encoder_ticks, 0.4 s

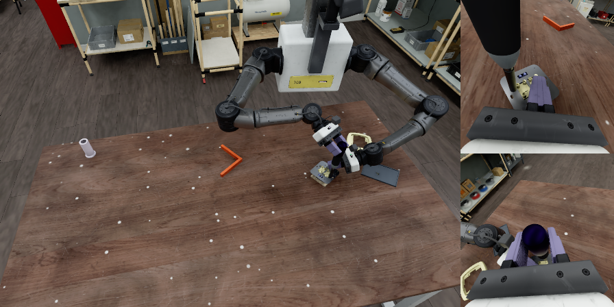R joints 82 31 -82 120 32 -57 -118, 534 25 978, 69 58 -43, 65 -76 0, 37. L joints 75 43 -98 104 -32 23 -82, 493 35 828, 4 -94 -34, -100 -3 -1, 0. Torso joints 202. Base. Camera 1288 -386 1824, -66 -1 -75, 1 100 -2
2976,2397,1117,3414,2411,1399,709,37,2896,2536,934,3235,1686,2310,1120,0,202,0,0,2048

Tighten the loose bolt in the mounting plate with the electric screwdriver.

2973,2397,1114,3414,2408,1399,710,27,2898,2536,928,3236,1684,2308,1122,0,201,0,0,2048
